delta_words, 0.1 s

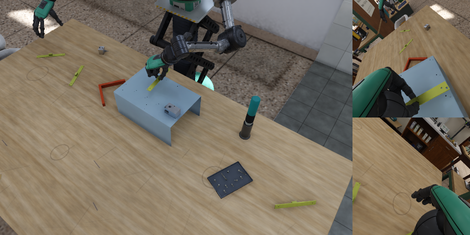R -608 813 1191, 0 100 1, -60 0 -80, 96, tips 15 -12 123, 21 106 124, 4 106 125, -13 107 122, -28 104 102. L -76 811 858, 1 100 0, 89 0 -47, 0, tips 15 -37 123, 16 -57 125, 7 -44 67, -10 -41 60, -21 -41 55. Base. Camera 1013, -1 78 62, 100 1 0

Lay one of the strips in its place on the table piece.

R right 0t500500500 L left 11 down 27 near 1 cw 5t500498499i500502499m500500500r500500500l501501501
